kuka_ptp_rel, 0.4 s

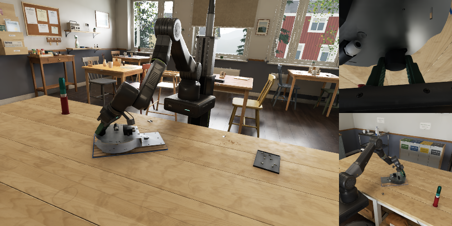R joints -8 65 68 -46 52 115, 724 -78 835, 15 -56 -82, 97 25 0, 34. Torso joints 463. Base. Camera 1258 608 1227, -80 -50 -34, -55 84 5

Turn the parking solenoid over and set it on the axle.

PTP_REL {A1 -0.01, A2 0.00, A3 0.04, A4 -0.03, A5 0.02, A6 0.11}
GRIP(48.7)
